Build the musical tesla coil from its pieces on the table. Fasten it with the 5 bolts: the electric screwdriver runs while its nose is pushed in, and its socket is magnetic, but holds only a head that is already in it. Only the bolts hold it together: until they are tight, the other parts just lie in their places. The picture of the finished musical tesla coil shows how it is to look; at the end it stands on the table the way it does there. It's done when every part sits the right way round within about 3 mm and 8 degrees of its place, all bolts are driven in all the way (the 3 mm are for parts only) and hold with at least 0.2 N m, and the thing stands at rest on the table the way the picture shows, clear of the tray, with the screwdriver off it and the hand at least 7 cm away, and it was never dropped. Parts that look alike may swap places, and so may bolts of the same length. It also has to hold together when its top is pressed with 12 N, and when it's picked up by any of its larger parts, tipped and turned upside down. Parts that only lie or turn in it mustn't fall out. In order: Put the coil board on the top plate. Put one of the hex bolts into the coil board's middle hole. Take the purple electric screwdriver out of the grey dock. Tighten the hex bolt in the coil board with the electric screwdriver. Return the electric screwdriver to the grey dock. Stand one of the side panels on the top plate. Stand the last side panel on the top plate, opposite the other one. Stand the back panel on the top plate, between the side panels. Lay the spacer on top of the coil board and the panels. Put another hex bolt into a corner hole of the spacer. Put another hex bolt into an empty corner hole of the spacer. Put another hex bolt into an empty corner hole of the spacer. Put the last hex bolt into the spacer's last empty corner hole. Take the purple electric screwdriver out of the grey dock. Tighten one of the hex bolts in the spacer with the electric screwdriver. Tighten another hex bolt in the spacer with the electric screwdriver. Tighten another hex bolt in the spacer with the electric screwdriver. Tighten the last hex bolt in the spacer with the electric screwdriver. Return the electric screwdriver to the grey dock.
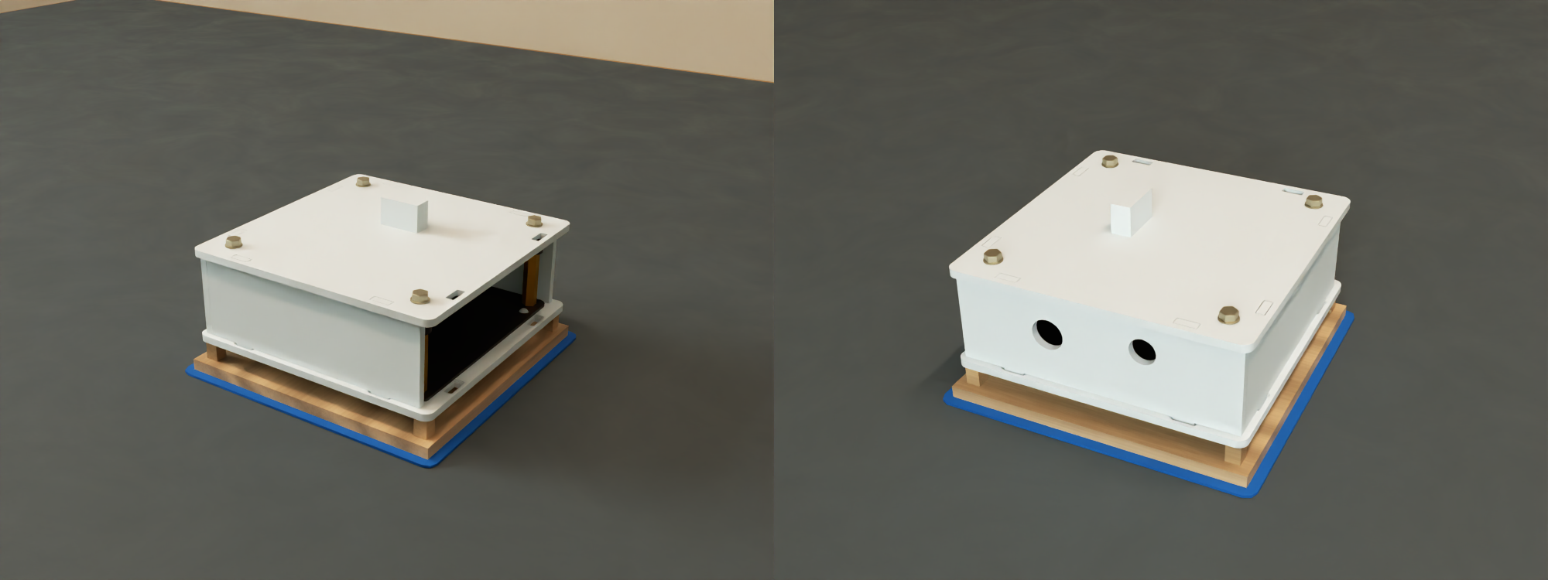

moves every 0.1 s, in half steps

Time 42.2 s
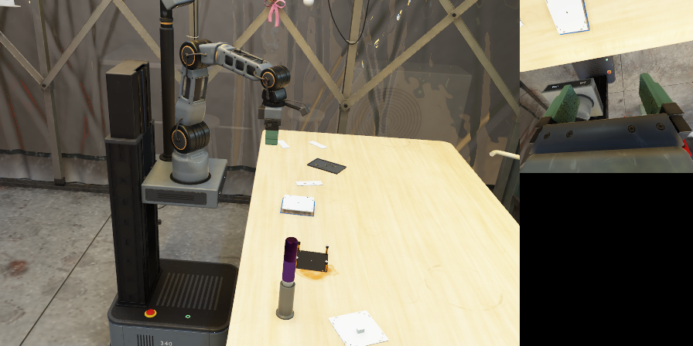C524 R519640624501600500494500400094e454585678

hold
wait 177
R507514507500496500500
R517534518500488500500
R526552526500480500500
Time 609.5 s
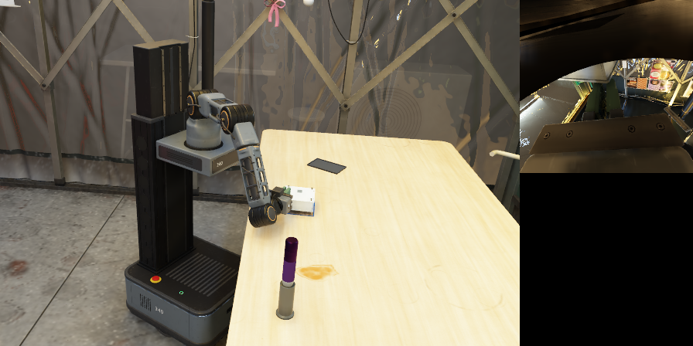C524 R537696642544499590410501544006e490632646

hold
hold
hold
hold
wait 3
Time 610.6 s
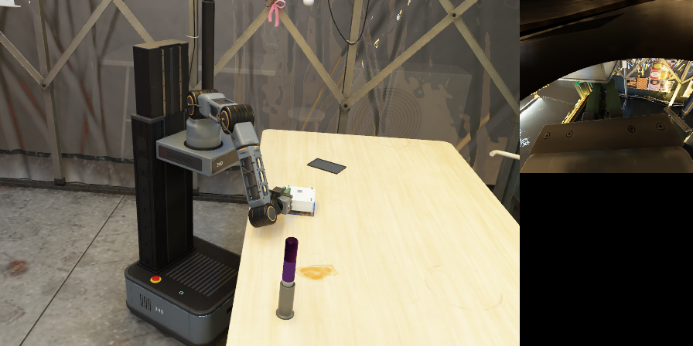C524 R537696642544499590410501544006e490632646

R501500502501500502514
R501500502501500502506
hold
hold
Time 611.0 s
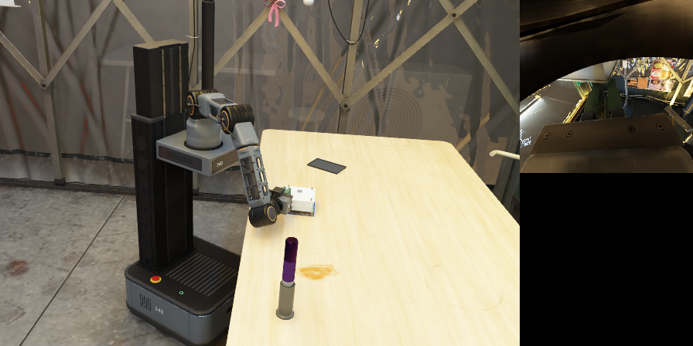C524 R537696642544499590410500544013e490632646

hold
R500496500
R502488499
R501484497
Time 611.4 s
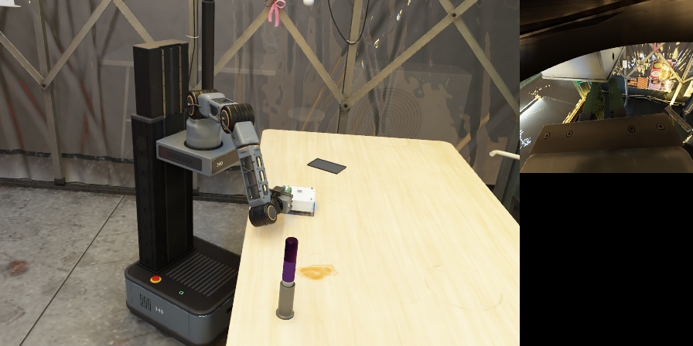C524 R537695642544499590410500544012e490631647

R499482498
R497482499
R498484501
R500490500
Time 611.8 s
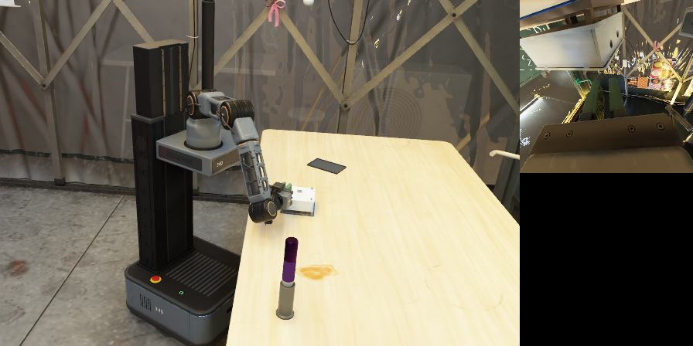C524 R537691642544499590410500544012e490628647

hold
hold
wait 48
R500492500
R501478502
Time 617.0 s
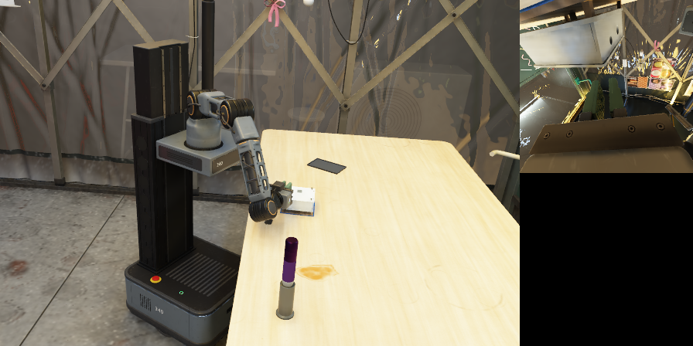C524 R537690642544499590410500544012e490627647

R501466502
R500462500
R500466500
R500474500
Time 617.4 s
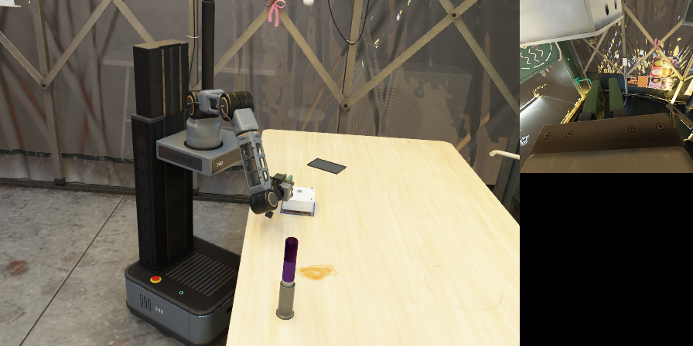C524 R537683642544499590410500544012e489620648

R500484500
hold
hold
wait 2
B500500499
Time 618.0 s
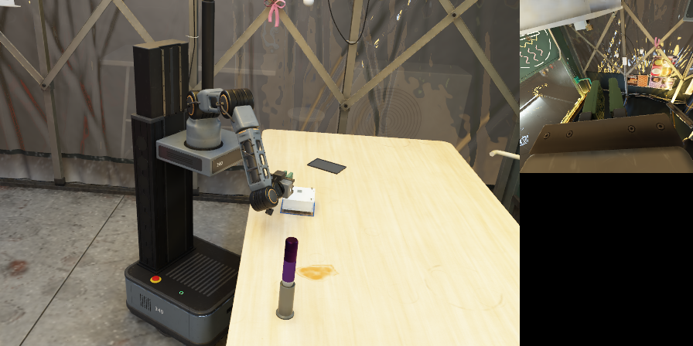C524 R537681642544499590410500544012e489619649

R496500498500502500500 B500500493
R491500489500504500500 B500500484
R481498479500506500500 B500500473
R475500473500508500500 B500500463
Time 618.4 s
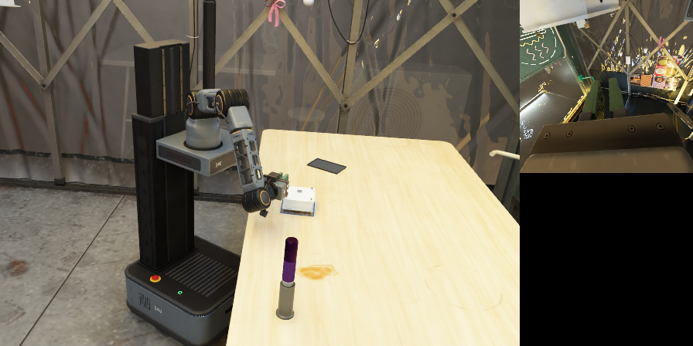C524 R531681636550499587413500550012e484619646

R474500474500508500500 B500500455
R473500477500508500500 B500500448
R475500480498508501500 B500500441
R477500484500508500500 B500500434
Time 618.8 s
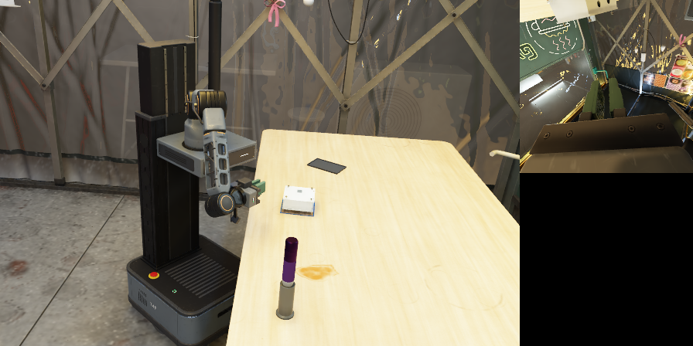C524 R510681619567500574426500567012e466619640

R477500487500506500500 B500500429
R479500490500504500500 B500500426
R483500492500504500500 B500500422
R487500494500504500500 B500500420
